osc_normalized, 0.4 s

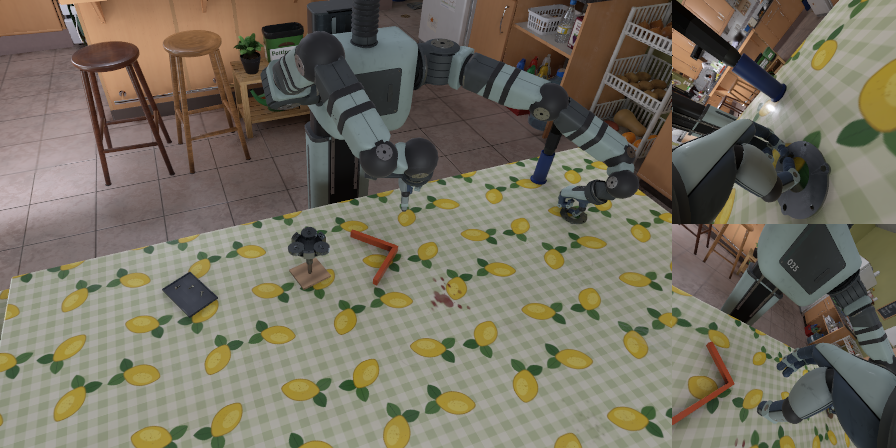R 429 -46 224, -2 1 -100, -85 53 2, 45, tips 12 10 105, 20 67 105, 6 67 105, -8 34 55. L 402 501 -1, -3 -1 -100, 98 22 -3, 0, tips 15 -32 90, 16 -46 90, 6 -38 53, -8 -36 47. Base. Camera 1128 -470 882, -69 26 -68, 34 94 1

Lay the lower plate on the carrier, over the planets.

[0.000, 0.000, 0.000, 0.000, 0.000, 0.000, -0.11, 0.000, 0.000, 0.000, 0.000, 0.000, 0.000, 0.000, 0.000, 0.000, 0.000, 0.000, 0.000, -0.009, 0.000, 0.124, 0.000, 0.000, 0.000, 1.00, 0.000, 0.000, 0.000, 0.001, 0.011, 0.000, 0.000, 0.000, 0.000, 0.000, 0.000, 0.000, 0.000, 0.000, 0.000]
